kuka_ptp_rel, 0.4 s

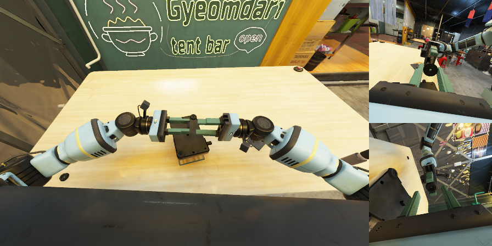R joints 62 47 -58 109 144 -38 2, 429 -43 214, 0 100 0, 0 0 100, 54. L joints 64 42 -61 109 140 -33 96, 432 7 216, 1 -100 0, -100 -1 0, 34. Torso joints 433. Base. Camera 173 3 576, 60 2 -80, 4 -100 0

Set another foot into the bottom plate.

R: PTP_REL {A1 0.44, A2 -5.07, A3 0.97, A4 -3.06, A5 -3.23, A6 -2.62, A7 2.34}
L: PTP_REL {A1 0.18, A2 0.06, A3 -0.06, A4 0.20, A5 -0.09, A6 0.16, A7 0.18}
L: GRIP(30.9)
